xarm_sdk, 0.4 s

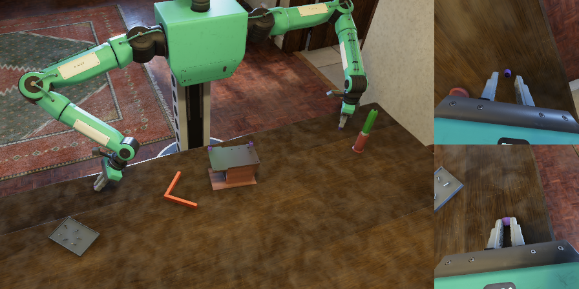R 363 -531 19, 1 -67 -74, -100 -1 0, 14. L 389 561 46, 0 -1 -100, -77 63 0, 32. Camera 1303 -425 1096, -65 27 -71, 36 93 2
right.set_servo_cartesian([362.6, -530.6, 18.5, -179.7, -42.1, -89.8])
right.set_gripper_position(109)
left.set_servo_cartesian([389.2, 561.1, 46.5, -179.9, -0.5, -129.4])
left.set_gripper_position(251)

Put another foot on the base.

right.set_servo_cartesian([378.4, -488.9, 54.7, -176.8, -33.8, -92.2])
right.set_gripper_position(75)
left.set_servo_cartesian([389.1, 561.0, 46.7, -179.9, -0.5, -129.4])
